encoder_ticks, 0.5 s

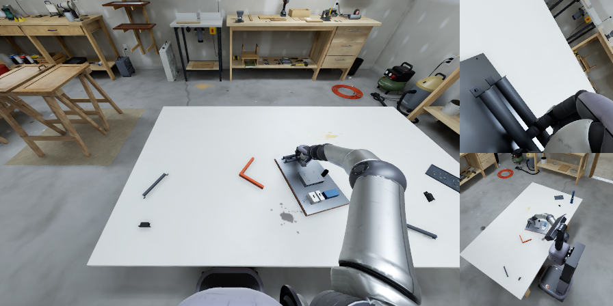R joints 96 36 19 50 24 -19 -76, 635 -355 794, 8 -5 -100, 96 26 6, 7, tips 13 25 104, 13 53 105, 6 37 57, -9 35 51. Torso joints 767. Base. Head 0 50. Camera 128 -2 1436, 65 0 -76, 0 -100 0
3143,2456,2266,2621,2320,1836,1179,7,13,25,104,13,53,105,6,37,57,-9,35,51,767,0,0,2048,2047,2612

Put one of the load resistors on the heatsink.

3220,2458,2216,2668,2305,1826,1212,8,13,25,104,13,55,105,6,37,59,-9,34,53,767,0,0,2048,2048,2612
